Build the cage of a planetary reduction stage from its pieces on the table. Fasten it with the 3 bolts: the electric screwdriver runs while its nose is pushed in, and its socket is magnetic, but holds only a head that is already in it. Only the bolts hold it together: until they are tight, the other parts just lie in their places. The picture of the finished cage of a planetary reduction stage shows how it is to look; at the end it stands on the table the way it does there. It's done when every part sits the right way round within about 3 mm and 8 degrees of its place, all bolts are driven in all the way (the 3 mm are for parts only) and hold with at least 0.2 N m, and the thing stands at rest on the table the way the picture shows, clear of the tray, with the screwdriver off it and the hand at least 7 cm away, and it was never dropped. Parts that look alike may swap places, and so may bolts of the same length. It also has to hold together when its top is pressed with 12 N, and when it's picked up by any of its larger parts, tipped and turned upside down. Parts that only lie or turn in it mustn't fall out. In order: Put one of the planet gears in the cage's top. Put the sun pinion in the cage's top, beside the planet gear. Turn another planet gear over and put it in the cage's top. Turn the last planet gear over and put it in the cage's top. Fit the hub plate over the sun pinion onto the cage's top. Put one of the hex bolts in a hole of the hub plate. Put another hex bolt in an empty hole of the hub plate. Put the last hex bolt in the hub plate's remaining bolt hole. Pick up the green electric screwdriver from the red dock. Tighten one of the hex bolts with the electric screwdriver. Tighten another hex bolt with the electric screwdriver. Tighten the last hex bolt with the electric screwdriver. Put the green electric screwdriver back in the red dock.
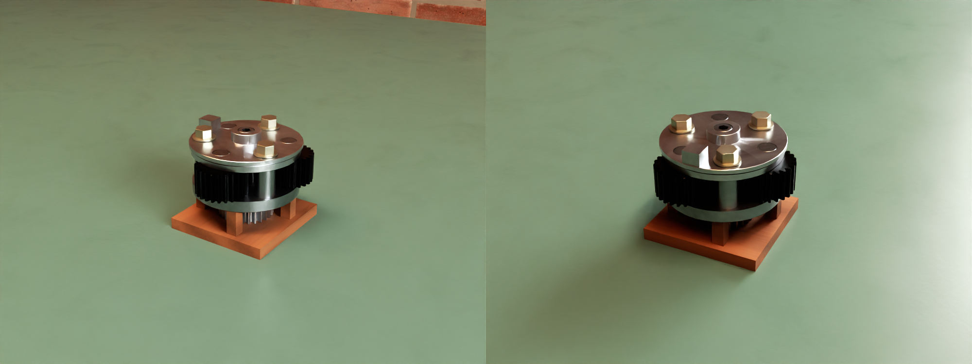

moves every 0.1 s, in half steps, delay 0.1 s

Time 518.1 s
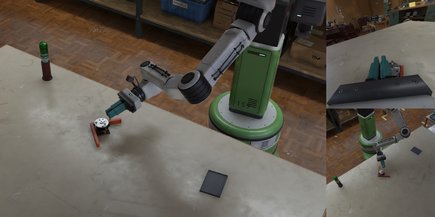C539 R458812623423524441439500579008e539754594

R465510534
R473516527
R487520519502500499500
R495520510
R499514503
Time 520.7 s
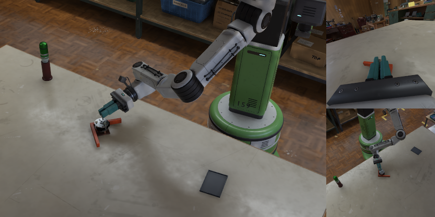C539 R452818629423524441439500579008e535759602

R499502498
R501502497
hold
R503502497
hold
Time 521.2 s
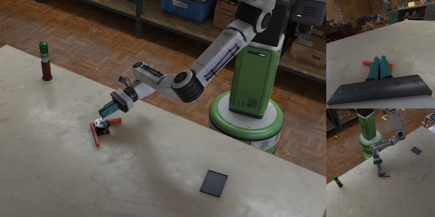C539 R453818629423524441439499579008e535759601

R502500499
R503500501
R503502501
R501502502
R501502502
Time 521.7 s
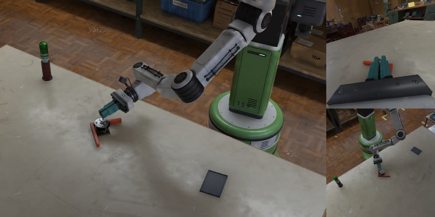C539 R453819629423524441439500579008e535759602

R499502503
hold
R499500503
R498500501
R498502501
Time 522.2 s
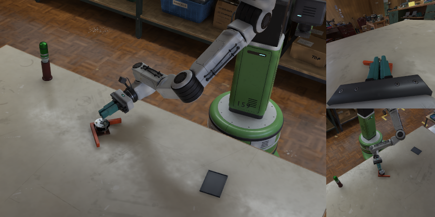C539 R453819629423524441439500579008e535759602

R497502499
R497502499
hold
R500500500
R502500499
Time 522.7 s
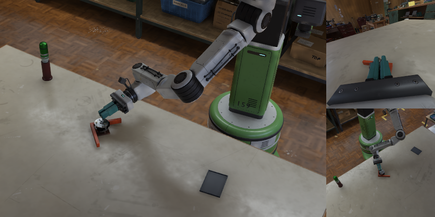C539 R453819629423524441439500579008e535760602

hold
hold
R500500500
hold
Re544548494
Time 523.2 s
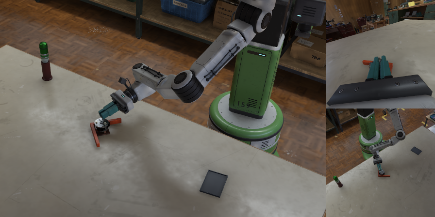C539 R453820629423524441439500579008e535760602

hold
hold
R498500501
R498504501
R498506501
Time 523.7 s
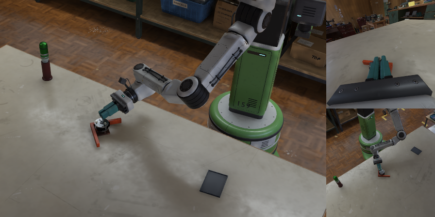C539 R453820629423524441439500579008e541766602

R498506501
R500506500
R499506498
R500500500
hold
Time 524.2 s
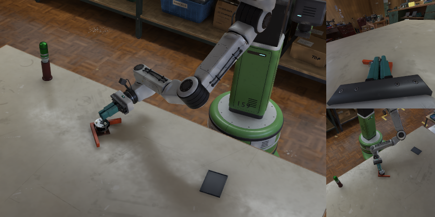C539 R453821629423524441439500579008e541766602

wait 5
R498500501500500500515
R498500501500500500506
hold
hold
hold
hold
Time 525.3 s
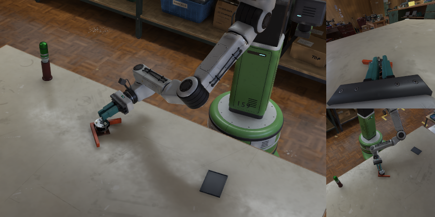C539 R452821629423524441439500579014e541766602

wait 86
R500496500
R503488501
R504480501503500495500
R505474503507500489500
R503472503515500481500
R503476503522500472500
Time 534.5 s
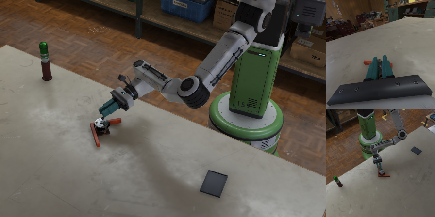C539 R453816629425533442439500579014e541763598

R500480500528500464500
R502484499532500456500
R500486500535500453500
R500488500536500455500
R500490500536500455500
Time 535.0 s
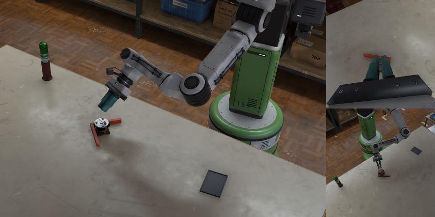C539 R454812629445572458439500579014e541755593

R500488500536500455500
R500488500535500453500
R500490500535500453500
R499490503534500456500
R501490502533500460500
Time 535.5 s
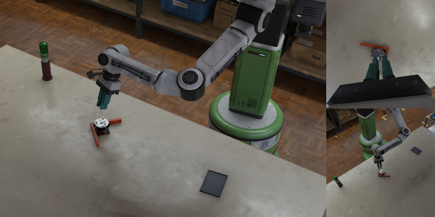C539 R454809629481597485439500579014e536750595

R501492502528500468500
R500494500518500477500
R500496500510500486500
hold
R502500499501500497500
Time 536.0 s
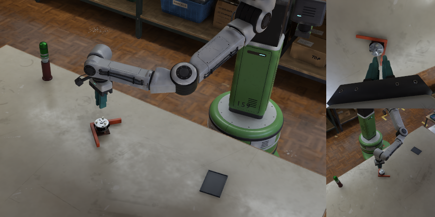C539 R454807629499600500439499579014e531749599

hold
hold
hold
B500499500
B499494500
B498488500
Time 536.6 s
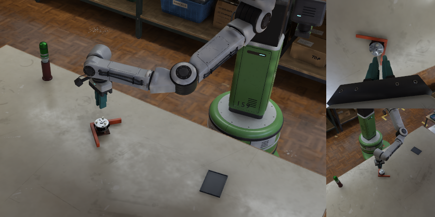C539 R453807630500600501439499579014e530749600

B497481500
B496474500
B495468500
B494463500
B493458501
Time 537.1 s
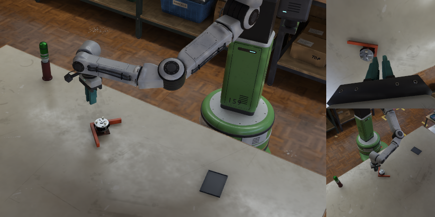C539 R439807638500600501439499579014e517749607

B492454501
B492451500
B491448500
B491447500
B491447500
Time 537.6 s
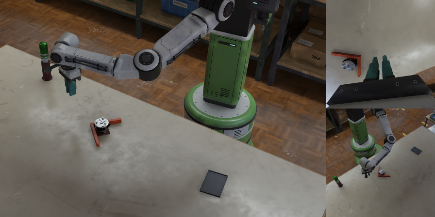C539 R416807652500600500439499579014e493749622

B492447500
B492448500
B492451500
B492455500
B493459500
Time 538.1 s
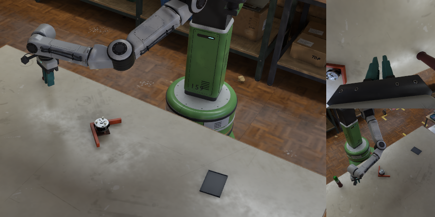C539 R392808666500600500439499579014e469749636

B494464500
B495469500
B496475500
B497482500
B498489500
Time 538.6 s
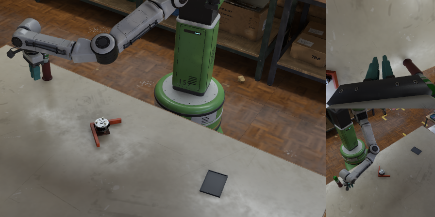C539 R379808675500600500439500579014e456749644

hold
hold
hold
hold
hold
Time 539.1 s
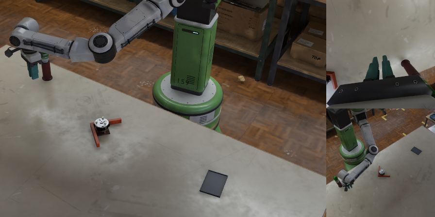C539 R378807675500600500439499579014e455749645

hold
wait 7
R501496502500500500540
R502486506500498500540
R501470510500494500540
R500448519500488500540
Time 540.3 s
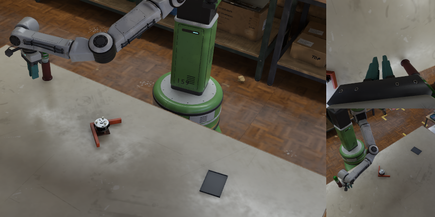C539 R378806676500600500438500578021e455748644

R500428527500484500535
R505412534500480500500
R509412541500476500500
R509426554500470500500
R510448570499462498500e473466519
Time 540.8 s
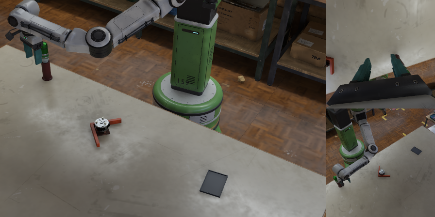C539 R379786684499600500425499566060e451741646

R510472585499452498500e469470527
R510488591500444500500e469476533
R511500593500444500500e472486536
R510502583500452500500
R509504562500464500500
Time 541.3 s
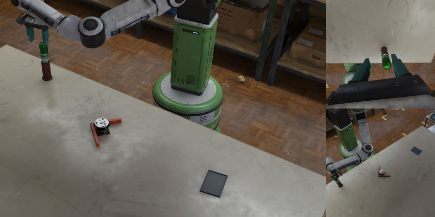C539 R382781707500600500404500527060e443736654

R506504538502476499500
R502502518
R500500506500496500500
hold
hold
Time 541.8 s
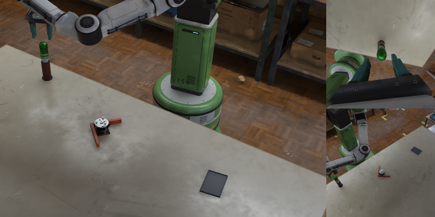C539 R382782714500600500401500512060e441737657

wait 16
R501502502
R501508504
R500516506
R498532507
R498546507
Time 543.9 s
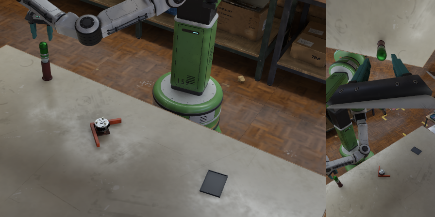C539 R382784715500600500401500512060e442739658

R499558504
R499564503500502500500e506526504
R498568501
R498564501
R501556502
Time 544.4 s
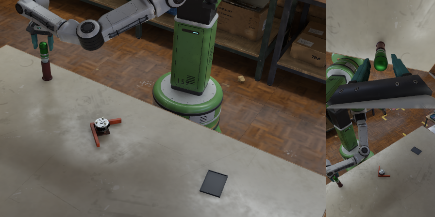C539 R382802715500600500401500513060e443746660

R501544502
R503528501
R500514500
hold
hold
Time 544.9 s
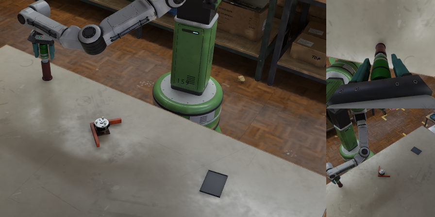C539 R382809716500600500401500513060e444750661

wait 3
R500500500
R500504500
R501508502
R501510502
R501510502
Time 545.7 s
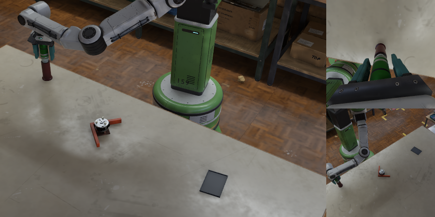C539 R382810716500600500401500513060e444751661

R500510500
R500500500
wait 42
R500500500500500500460
R500500500500500500460
R500500500500500500460
hold
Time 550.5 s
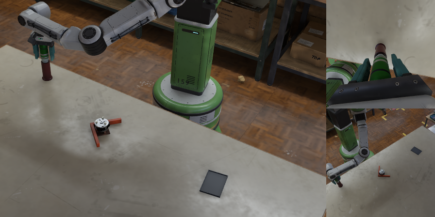C539 R382810716500600500401500513052e444751661

R500500500500500500460
R500500500500500500460
R500500500500500500490
R500500500500500500490
R500500500500500500490
hold
R500498500
R500492500
R500482500
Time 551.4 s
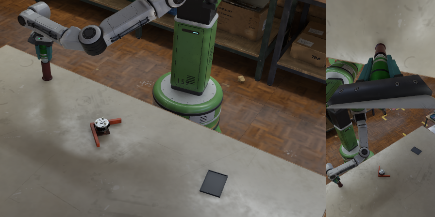C539 R382810716500600500401500513037e444751661

R498464501
R498450501
R500440500
R502438499
R499438498
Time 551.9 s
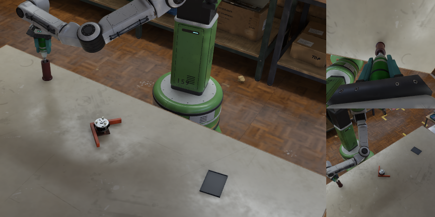C539 R382798716500600500401500513037e443745660

R499440498
R506444494500498500500
R515450489500494500500
R528460474500488500500e514484466
R538474461500484500500e526482450
